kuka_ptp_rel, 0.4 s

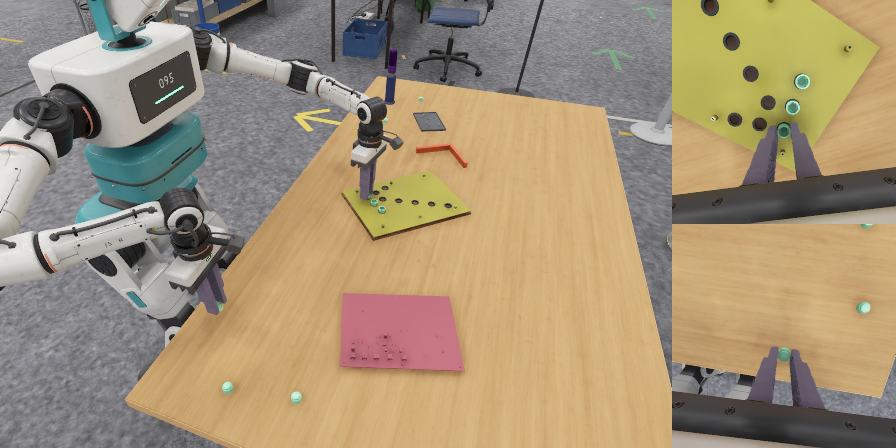R joints 61 67 -68 118 81 -88 49, 390 -286 80, 0 8 -100, 0 -100 -8, 19. L joints 64 36 -65 74 68 -92 23, 549 261 33, -1 0 -100, -18 -98 0, 20. Torso joints 331. Base. Camera 825 -743 783, -27 72 -64, 94 35 0

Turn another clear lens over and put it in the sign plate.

R: PTP_REL {A1 0.64, A2 0.86, A3 6.13, A4 -1.20, A5 12.97, A6 4.38, A7 -2.77}
R: GRIP(13.9)
L: PTP_REL {A1 2.61, A2 2.34, A3 6.34, A4 4.60, A5 7.84, A6 -5.64, A7 2.04}
L: GRIP(31.5)
